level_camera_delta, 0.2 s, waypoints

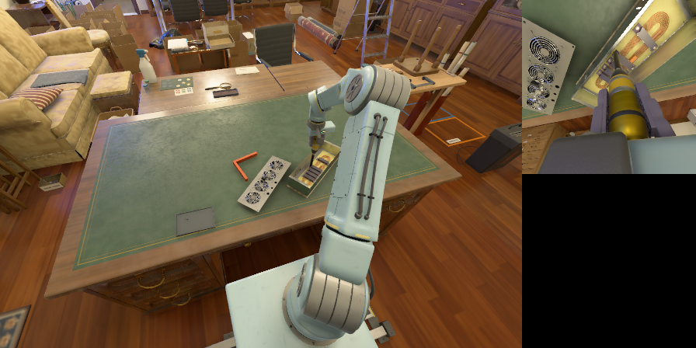R 217 597 677, 3 100 -3, 97 -2 23, 32. Base. Camera 1523, 0 76 65, 100 0 0

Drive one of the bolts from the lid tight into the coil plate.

R502504500500500501468 B500500500
